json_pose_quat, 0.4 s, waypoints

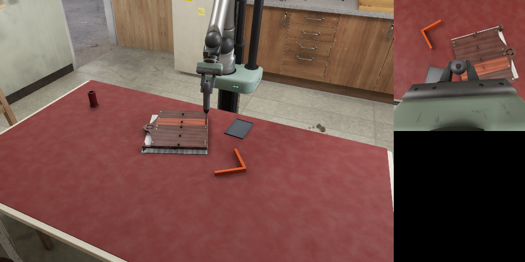R 571 103 979, 57 10 -81, 18 -98 0, 31. Base. Camera 1690 539 1616, -75 -32 -58, -40 92 0
{"arm": {"position": [0.571, 0.103, 0.979], "rotation": [0.027, -0.948, -0.086, -0.304], "gripper": 0.031}, "base": [0.000, 0.000, 0.000]}

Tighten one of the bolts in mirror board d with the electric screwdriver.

{"arm": {"position": [0.571, 0.103, 0.974], "rotation": [0.027, -0.949, -0.086, -0.302], "gripper": 0.000}}
